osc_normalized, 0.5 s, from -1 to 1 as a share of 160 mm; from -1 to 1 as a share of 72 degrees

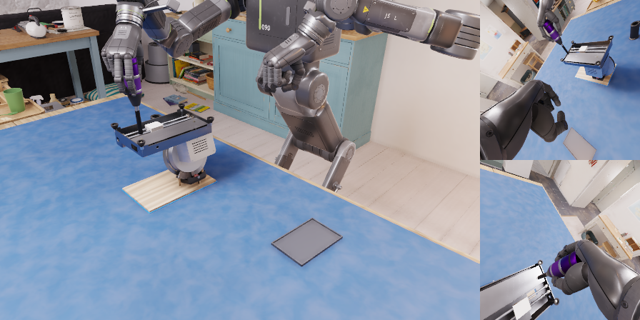R 611 27 325, -1 2 -100, 82 57 0, 28, tips 14 28 124, 25 71 125, 6 70 125, -10 43 56, -22 41 51. L 401 297 322, 0 0 -100, -82 57 0, 3, tips 18 -33 106, 18 -60 108, 7 -43 74, -10 -40 66, -22 -39 59. Base. Camera 1058 834 621, -62 -62 -49, -71 70 0

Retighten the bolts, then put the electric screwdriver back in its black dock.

[0.019, -0.112, 0.045, -0.001, -0.081, -0.007, 0.74, -0.007, 0.000, 0.001, 0.000, 0.000, 0.000, 0.000, 0.000, 0.000, 0.000, 0.000, 0.000, 0.000, 0.000, 0.000, 0.000, 0.000, 0.000, 0.000, 0.000, 0.000, 0.93, 0.000, 0.000, 0.000, 0.000, 0.000, 0.000, 0.000, 0.000, 0.000, 0.000, 0.000, 0.000, 0.000, 0.000, 0.000, 0.000, 0.000, 0.000]
